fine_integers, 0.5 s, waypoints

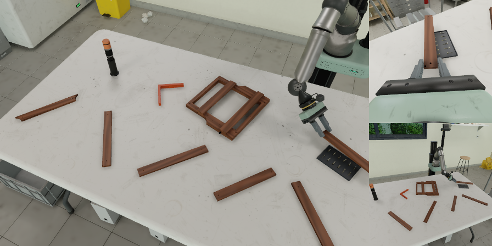R 684 27 815, 40 74 -53, 88 -48 0, 35. Base. Camera 1636 -156 1849, -57 -29 -77, -42 91 -3
68361,2686,81485,-20530,-12193,-11312,3545,0,0,0

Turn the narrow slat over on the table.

68366,2733,81499,-20503,-12206,-11312,2238,-15,12796,18
